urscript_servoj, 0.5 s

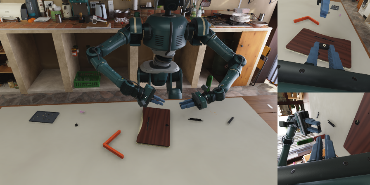R joints 67 51 -87 91 -39 48 -5, 474 -99 943, 0 88 -47, 19 -46 -87, 8. L joints 55 41 -80 86 -38 42 -97, 466 25 907, 0 -94 -33, -99 4 -10, 23. Torso joints 424. Base. Camera 1274 -316 1543, -83 10 -55, 10 99 2
servoj([1.1756, 0.8957, -1.5216, 1.5882, -0.6879, 0.8293, -0.0831]) # right
rq_move(236) # right
servoj([0.9645, 0.7133, -1.3988, 1.5033, -0.6615, 0.7347, -1.6890]) # left
rq_move(202) # left
set_torso([0.424])
set_base([0.000, 0.000, 0.0000])

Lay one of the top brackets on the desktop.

servoj([1.1433, 0.7450, -1.5681, 1.5078, -0.5919, 0.7209, 0.0058]) # right
rq_move(234) # right
servoj([0.9300, 0.6372, -1.3836, 1.3920, -0.5598, 0.7593, -1.7141]) # left
rq_move(215) # left
set_torso([0.421])
set_base([0.000, 0.000, 0.0001])
